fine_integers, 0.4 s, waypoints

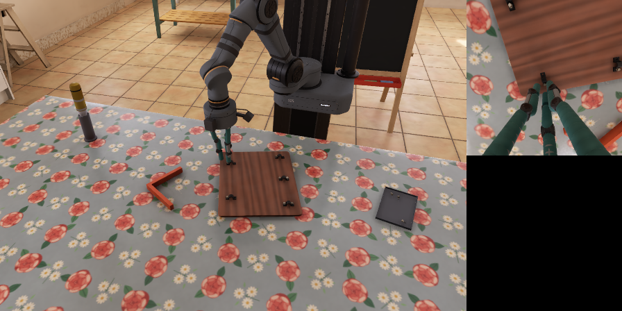R 497 -177 42, -3 7 -100, 67 74 3, 18. Base. Camera 1396 147 766, -76 -25 -60, -31 95 -1
49717,-17705,4183,-11010,-28838,-815,1780,0,0,0

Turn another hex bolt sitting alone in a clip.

50080,-18029,2555,-11019,-28876,-963,1781,1,-8,1
